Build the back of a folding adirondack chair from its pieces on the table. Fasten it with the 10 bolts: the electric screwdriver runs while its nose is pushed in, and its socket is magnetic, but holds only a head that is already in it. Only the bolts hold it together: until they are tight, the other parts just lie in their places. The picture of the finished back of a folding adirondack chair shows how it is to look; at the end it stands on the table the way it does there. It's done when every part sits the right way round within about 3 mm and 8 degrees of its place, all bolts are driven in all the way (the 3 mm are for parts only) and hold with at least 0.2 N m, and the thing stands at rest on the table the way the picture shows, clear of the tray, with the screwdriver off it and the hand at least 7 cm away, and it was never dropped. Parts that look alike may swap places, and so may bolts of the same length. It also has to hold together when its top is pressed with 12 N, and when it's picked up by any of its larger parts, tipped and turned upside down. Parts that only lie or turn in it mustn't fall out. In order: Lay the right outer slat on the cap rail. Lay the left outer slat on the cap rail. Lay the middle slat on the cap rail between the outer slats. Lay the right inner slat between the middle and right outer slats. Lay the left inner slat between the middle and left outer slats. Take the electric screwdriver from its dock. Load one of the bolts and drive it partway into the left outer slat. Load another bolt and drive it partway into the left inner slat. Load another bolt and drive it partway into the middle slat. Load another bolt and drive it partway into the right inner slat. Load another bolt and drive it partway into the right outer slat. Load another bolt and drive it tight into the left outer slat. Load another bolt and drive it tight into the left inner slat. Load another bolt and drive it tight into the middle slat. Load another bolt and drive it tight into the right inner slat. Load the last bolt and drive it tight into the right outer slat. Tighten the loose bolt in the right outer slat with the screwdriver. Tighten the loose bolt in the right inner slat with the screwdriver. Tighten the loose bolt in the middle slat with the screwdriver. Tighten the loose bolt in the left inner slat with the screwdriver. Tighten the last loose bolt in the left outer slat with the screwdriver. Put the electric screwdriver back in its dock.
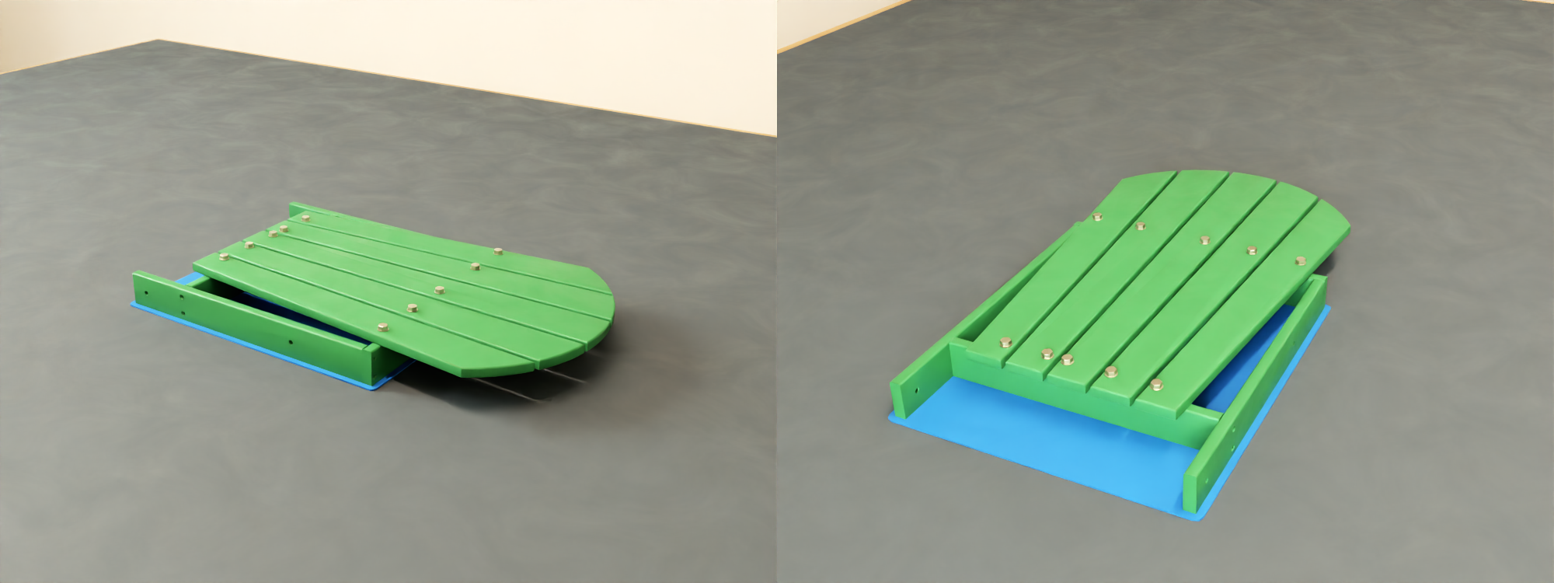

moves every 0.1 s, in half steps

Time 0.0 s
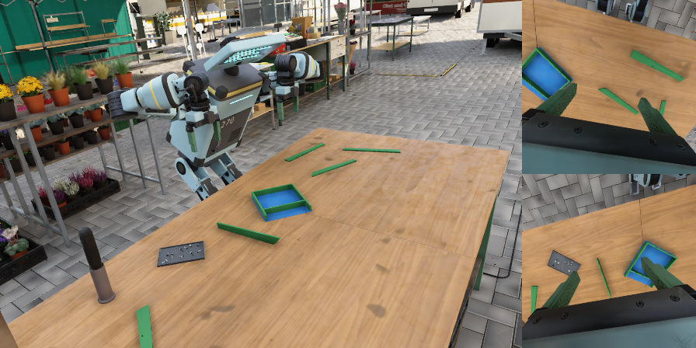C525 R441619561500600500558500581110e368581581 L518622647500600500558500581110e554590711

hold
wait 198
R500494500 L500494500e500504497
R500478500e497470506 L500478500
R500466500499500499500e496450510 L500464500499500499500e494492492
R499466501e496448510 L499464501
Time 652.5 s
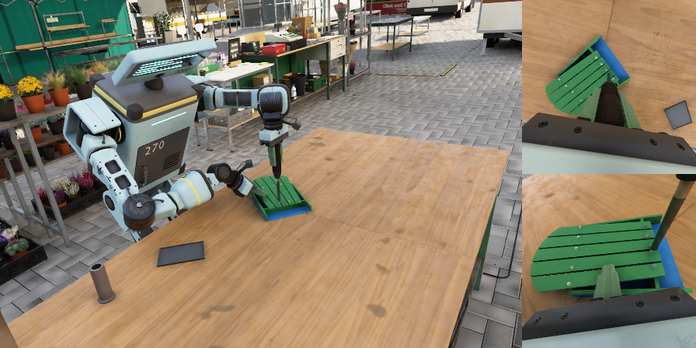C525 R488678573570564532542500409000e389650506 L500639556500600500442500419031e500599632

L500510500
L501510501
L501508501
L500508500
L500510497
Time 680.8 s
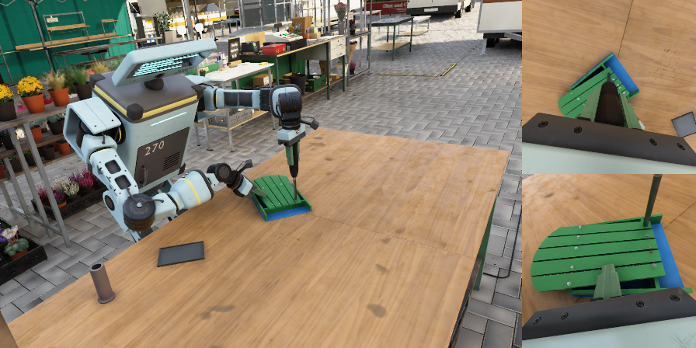C525 R487678573570564532542500409000e390650506 L516641560501600500442500418031e501600635

L500510497
L501508499
hold
L501506501
L501508501
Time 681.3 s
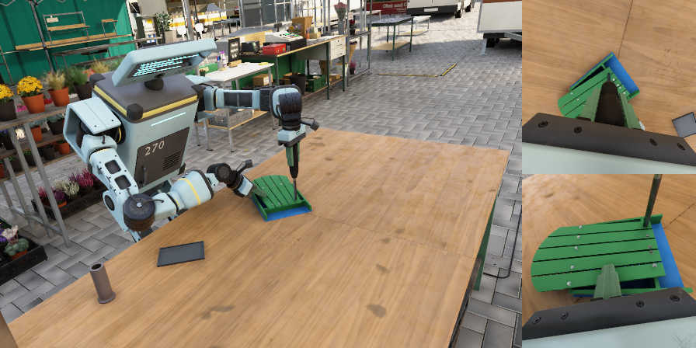C525 R487678573570564532542500409000e389650506 L516642560501600500442500419031e500601635

L500508503
L499508501
L499508499
hold
hold
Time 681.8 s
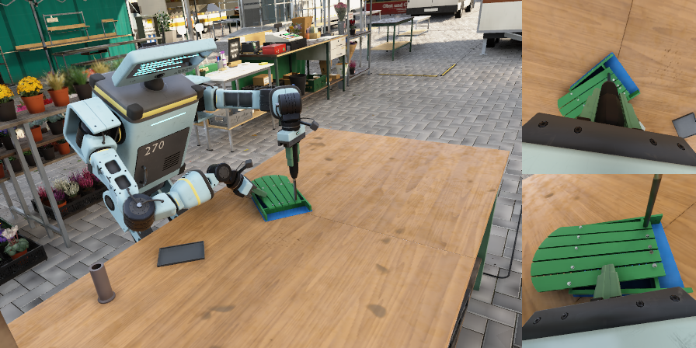C525 R487678573570564532542500409000e389650506 L516642560501600500442500418031e501601635

L501510499
hold
L500508500
hold
L500508500
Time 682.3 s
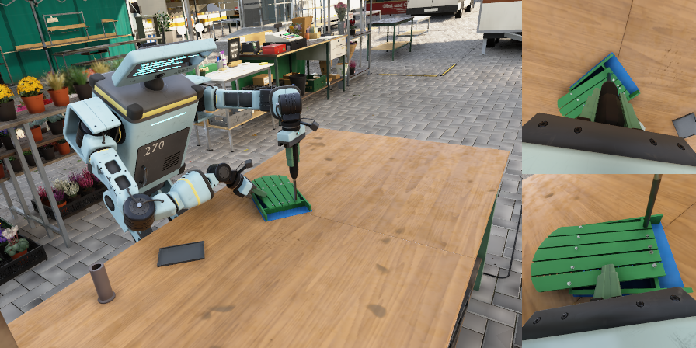C525 R487678573570564532542500409000e389650506 L516642560501600500442500418031e501601635

hold
L500510500
hold
hold
hold
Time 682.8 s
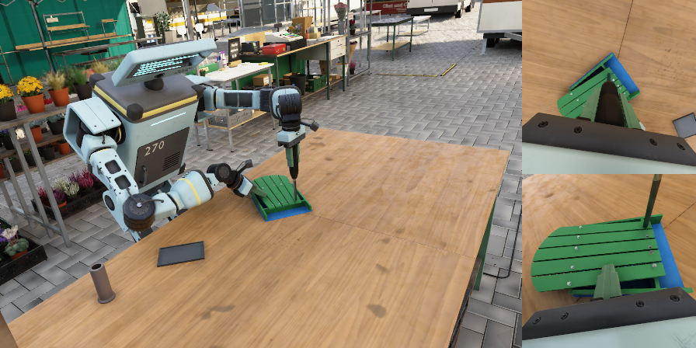C525 R487678573570564532542500409000e389650506 L516643560501600500442500418031e501601635

hold
L501510499
hold
hold
L500508500
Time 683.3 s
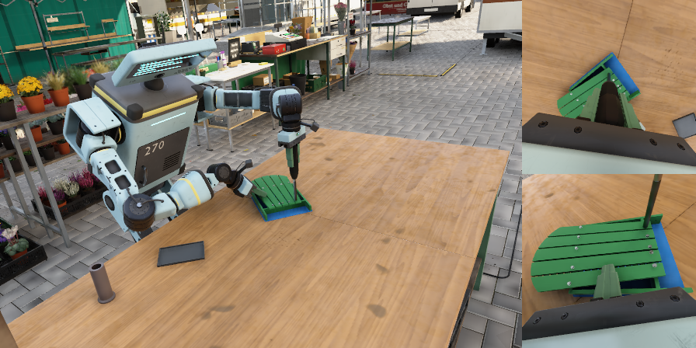C525 R487678573570564532542500409000e389650506 L516643560501600500442500418031e500601635

hold
L500510500
hold
hold
hold
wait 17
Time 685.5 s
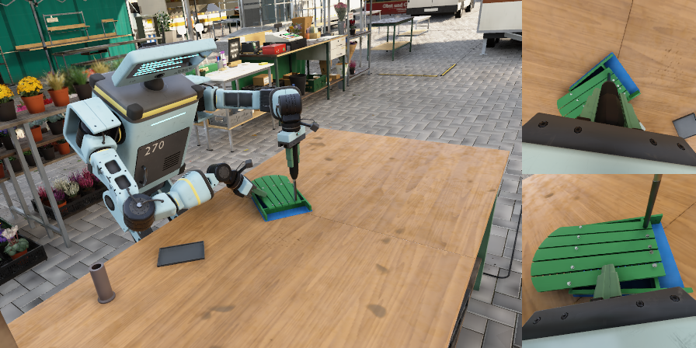C525 R487678573570564532542500409000e389650506 L516643560501600500442500418031e501601635

Le497524497
hold
hold
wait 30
L500508500
L500504500
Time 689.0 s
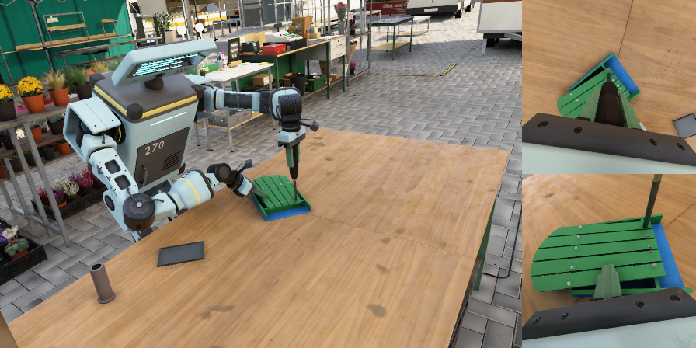C525 R487678573570564532542500409000e389650506 L516643560501600500442500419031e500604634

L500498500
L500490500
L500482500
R499504499 L499468499e500476497
R499500499 L496458499e501462499
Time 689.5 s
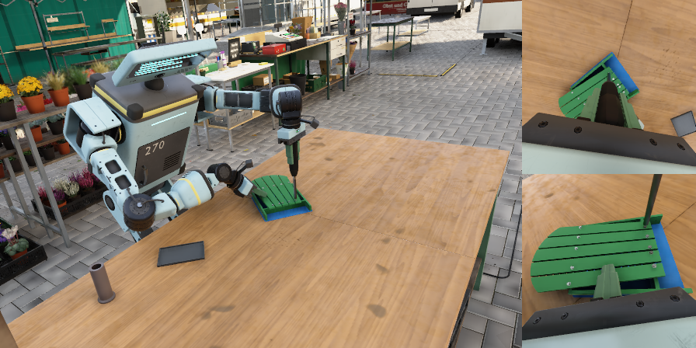C525 R488678573570564532542500409000e389650506 L516640560500600500442500419031e500601634

R499492499 L488452495e501452499
R497480497499500501500e505488491 L477446493e498448496
R491470483497500506500 L458438486e494442492
R481468467495500509530e496468472 L444436481e490444488
R468480449494500516500 L434444481e488448484
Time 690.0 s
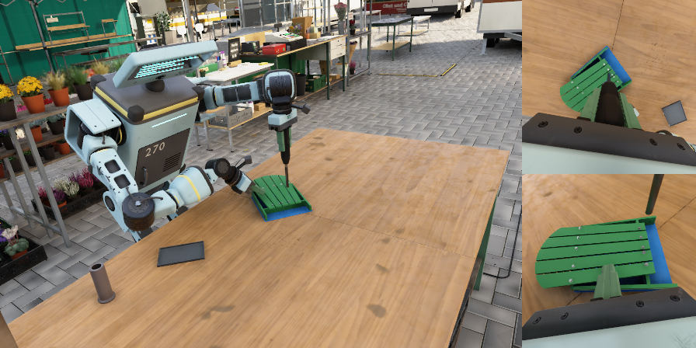C525 R485673569567568530542500409002e390646502 L507625558500600500442500418031e499588632

R463478431491500519500 L430438476e484442482
R451490420490500523500 L425452478e481446480
R451482415490500523500e471454449 L424446477e476442478
R448492415490500526500 L421458477
R446496416489498527500 L420464476
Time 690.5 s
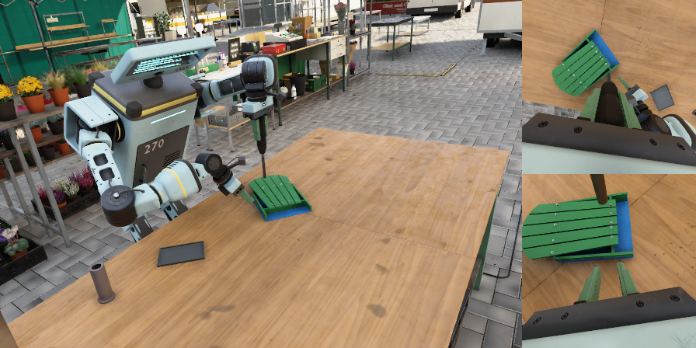C525 R472670548551583524541500409030e382634490 L487612552500600501442501418031e494574626

R453478414488498525500 L418452471
R448488415488500525500 L415468472e464460465
R448490415488500525500e471462466 L414472470e460454467
R446490416488500525500 L414478473
R449484413488500525500 L418482474
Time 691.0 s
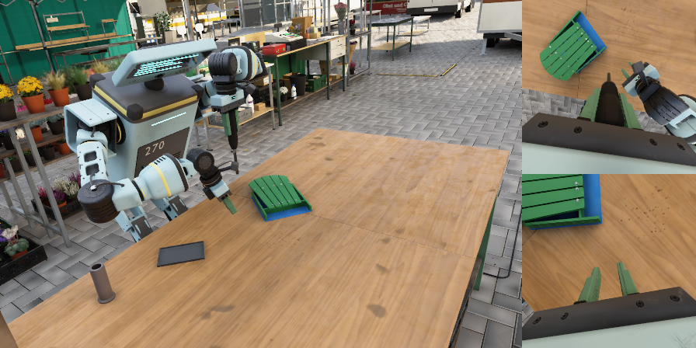C525 R459665524532594514542500409030e374623481 L464603544501600500442501419031e485564616

R448486415489500527500 L429494476
R448484415489500527500 L447496481
R448484415488500525500 L464498489
R452486419490500523500 L481498494
R458490430490500520500 L493498499
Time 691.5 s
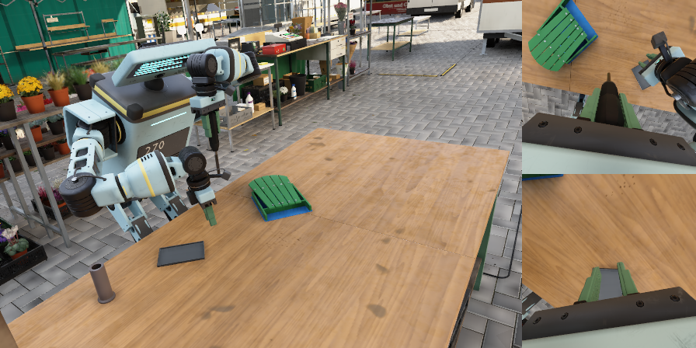C525 R445661501509600505542501409030e367615476 L451602540501600500442501419031e479563610

R468492446491500516500
R477494466495500512500 L500498500
R489496482
R497498494499500501500
hold
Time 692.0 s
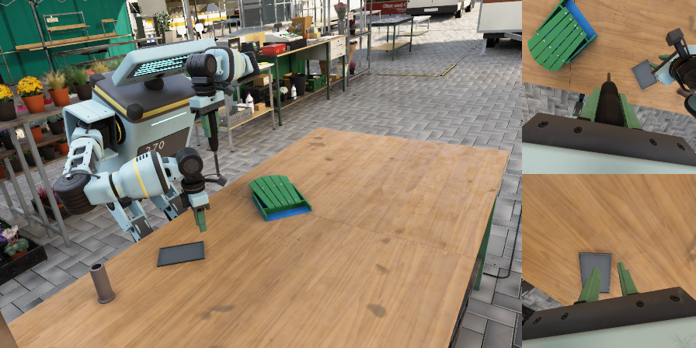C525 R439660493500600501542500409030e365613475 L451602540501600500442500419031e479563610

R500500500
hold
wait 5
B500498500
B499495500
B499492500
